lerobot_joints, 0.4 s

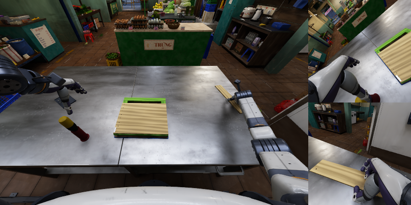R joints 37 39 -14 53 9 -52 89, 688 -604 7, 52 9 -85, 17 -99 0, 32, tips 15 14 111, 16 78 111, 6 44 67, -10 42 59, -22 41 54. L joints 74 87 -55 134 75 -79 48, 429 330 267, 0 0 -100, -100 0 0, 96, tips 15 12 123, 21 -106 124, 4 -106 125, -13 -107 122, -28 -104 102. Torso joints 638. Base. Head 0 48. Camera 129 0 588, 67 0 -74, 0 -100 0
{"right_j1.pos": 37.4, "right_j2.pos": 39.2, "right_j3.pos": -14.3, "right_j4.pos": 53.5, "right_j5.pos": 9.3, "right_j6.pos": -52.0, "right_j7.pos": 89.1, "right_grip.pos": 33, "right_thumb_x.pos": 15.3, "right_thumb_y.pos": 14.4, "right_thumb_z.pos": 110.7, "right_index_x.pos": 15.7, "right_index_y.pos": 78.4, "right_index_z.pos": 111.0, "right_middle_x.pos": 6.5, "right_middle_y.pos": 44.0, "right_middle_z.pos": 66.5, "right_ring_x.pos": -10.3, "right_ring_y.pos": 41.8, "right_ring_z.pos": 59.1, "right_little_x.pos": -21.9, "right_little_y.pos": 41.0, "right_little_z.pos": 53.7, "left_j1.pos": 74.1, "left_j2.pos": 87.1, "left_j3.pos": -55.3, "left_j4.pos": 134.3, "left_j5.pos": 75.4, "left_j6.pos": -78.9, "left_j7.pos": 48.0, "left_grip.pos": 100, "left_thumb_x.pos": 15.1, "left_thumb_y.pos": 12.0, "left_thumb_z.pos": 123.1, "left_index_x.pos": 21.1, "left_index_y.pos": -105.7, "left_index_z.pos": 124.2, "left_middle_x.pos": 4.0, "left_middle_y.pos": -106.2, "left_middle_z.pos": 125.3, "left_ring_x.pos": -12.5, "left_ring_y.pos": -106.9, "left_ring_z.pos": 121.5, "left_little_x.pos": -28.1, "left_little_y.pos": -104.4, "left_little_z.pos": 102.2, "t1.pos": 638.1, "forward.pos": 0.0, "left.pos": 0.0, "turn_left.pos": 0.0, "pan.pos": 0.0, "tilt.pos": 47.9}

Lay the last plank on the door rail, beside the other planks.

{"right_j1.pos": 34.3, "right_j2.pos": 40.2, "right_j3.pos": -12.0, "right_j4.pos": 57.5, "right_j5.pos": 9.9, "right_j6.pos": -50.1, "right_j7.pos": 91.5, "right_grip.pos": 18, "right_thumb_x.pos": 15.2, "right_thumb_y.pos": 25.3, "right_thumb_z.pos": 108.7, "right_index_x.pos": 16.7, "right_index_y.pos": 67.3, "right_index_z.pos": 107.9, "right_middle_x.pos": 6.5, "right_middle_y.pos": 44.8, "right_middle_z.pos": 63.4, "right_ring_x.pos": -10.2, "right_ring_y.pos": 42.9, "right_ring_z.pos": 56.3, "right_little_x.pos": -21.6, "right_little_y.pos": 41.1, "right_little_z.pos": 52.7, "left_j1.pos": 74.1, "left_j2.pos": 87.1, "left_j3.pos": -55.3, "left_j4.pos": 134.3, "left_j5.pos": 75.4, "left_j6.pos": -78.8, "left_j7.pos": 47.9, "left_grip.pos": 100, "left_thumb_x.pos": 15.0, "left_thumb_y.pos": 12.0, "left_thumb_z.pos": 123.1, "left_index_x.pos": 21.1, "left_index_y.pos": -105.6, "left_index_z.pos": 124.2, "left_middle_x.pos": 4.0, "left_middle_y.pos": -106.2, "left_middle_z.pos": 125.3, "left_ring_x.pos": -12.6, "left_ring_y.pos": -106.9, "left_ring_z.pos": 121.5, "left_little_x.pos": -28.1, "left_little_y.pos": -104.4, "left_little_z.pos": 102.2, "t1.pos": 638.2, "forward.pos": 0.0, "left.pos": 0.2, "turn_left.pos": 0.0, "pan.pos": 0.0, "tilt.pos": 48.0}
